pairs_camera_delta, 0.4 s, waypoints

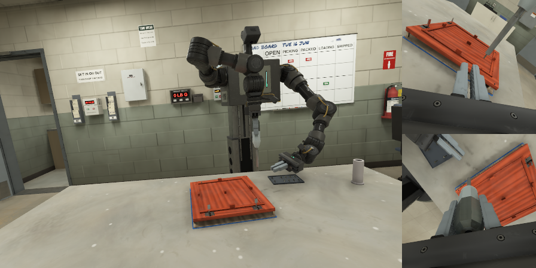R 250 -13 853, 10 98 15, -27 17 -95, 34. L 341 161 873, -92 29 -28, -38 -38 85, 6. Base. Camera 428, -9 -98 -16

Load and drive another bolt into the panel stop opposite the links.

R: position x=-72 y=+20 z=+48 rotation rx=+0.8 ry=-0.1 rz=+0.2 grip=-10 | L: position x=+18 y=+2 z=+9 rotation rx=+42.6 ry=-16.6 rz=-3.7 grip=+2 | base forward=+0 left=+0 turn_left=+0.0
